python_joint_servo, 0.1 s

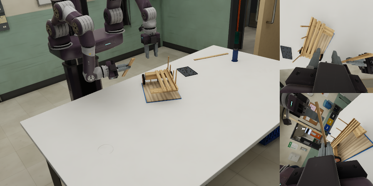R joints -7 49 50 93 -67 -95 39, 371 55 219, 28 96 0, 61 -18 -77, 5. L joints -4 21 25 93 0 41 -13, 460 162 279, 1 0 -100, -29 -96 0, 40. Torso joints 785. Base. Camera 1560 -728 794, -72 51 -47, 61 79 -8
right.servo_j([-0.117, 0.859, 0.871, 1.624, -1.165, -1.652, 0.678])
right.gripper.move(0.005)
left.servo_j([-0.070, 0.361, 0.437, 1.619, -0.003, 0.723, -0.228])
left.gripper.move(0.040)
torso.move(0.785)
base.move(0.000, 0.000, 0.000)

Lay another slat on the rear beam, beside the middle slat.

right.servo_j([-0.126, 0.897, 0.818, 1.662, -1.150, -1.668, 1.038])
right.gripper.move(0.004)
left.servo_j([-0.069, 0.361, 0.437, 1.619, -0.002, 0.724, -0.229])
